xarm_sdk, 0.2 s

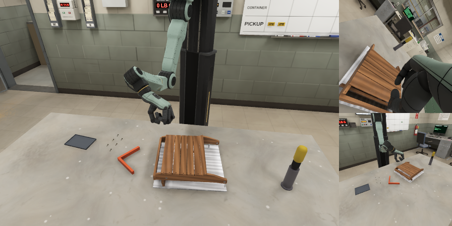R 560 264 201, 22 19 -96, -39 92 9, 4, tips 22 40 129, 24 73 131, 8 53 89, -13 48 79. Base. Camera 1147 823 768, -64 -56 -53, -65 76 -1
arm.set_servo_cartesian([560.3, 264.3, 200.7, 174.4, 16.2, -158.5])
arm.set_gripper_position(28)
arm.move_thumb(22.0, 39.9, 128.6)
arm.move_index(23.9, 73.1, 130.8)
arm.move_middle(8.3, 52.5, 89.3)
arm.move_ring(-13.3, 48.5, 79.4)
base.move(0.0, 0.0, 0.0)

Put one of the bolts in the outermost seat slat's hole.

arm.set_servo_cartesian([579.9, 217.0, 200.9, 174.5, 16.4, -163.4])
arm.set_gripper_position(30)
arm.move_thumb(22.6, 39.5, 128.6)
arm.move_index(23.9, 73.0, 130.8)
arm.move_middle(8.3, 52.6, 89.5)
arm.move_ring(-13.3, 48.4, 79.0)
